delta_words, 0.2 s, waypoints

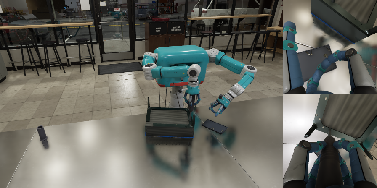R 299 575 1003, 3 100 2, 47 -3 88, 25, tips 0 -19 122, 18 0 122, 0 20 122, -19 0 122. L 467 684 1066, -69 71 -12, -71 -65 28, 0, tips 0 4 111, 83 0 118, 0 -5 111, -83 0 118. Base. Camera 793, -1 45 89, 100 3 0

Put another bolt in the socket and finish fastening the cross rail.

R down 9 tipaway 0 close 15t501524485i466506476m503464474r531506479 L left 3 up 2 away 1 tipnear 6 cw 6 tipleft 1t500497497i499500500m500505497r500500500 B500500500
